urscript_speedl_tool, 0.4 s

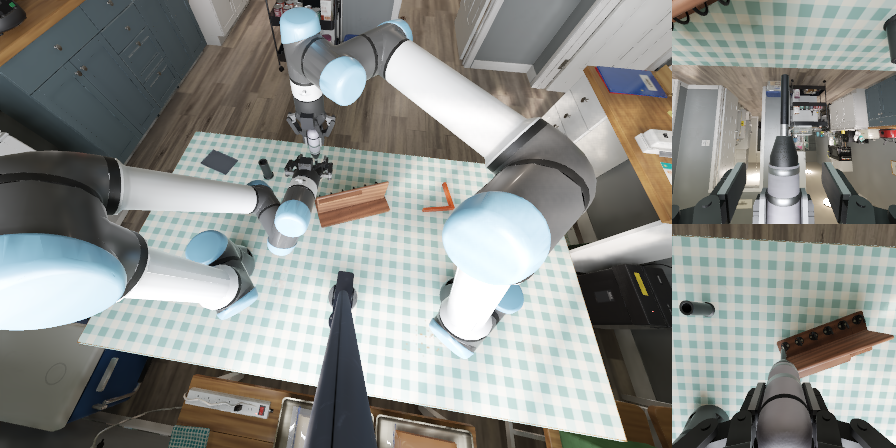R -68 505 524, 0 100 2, 100 0 -10, 36. L -72 552 479, 9 35 93, -100 0 10, 70. Camera 842, 0 91 42, 100 0 0

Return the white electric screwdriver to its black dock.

speedl(in_tool([0.000, 0.000, 0.000, 0.00, 0.00, 0.00]), a=5) # right
rq_move(176) # right
speedl(in_tool([-0.024, 0.002, 0.066, 0.00, -0.02, 0.00]), a=5) # left
rq_move(46) # left
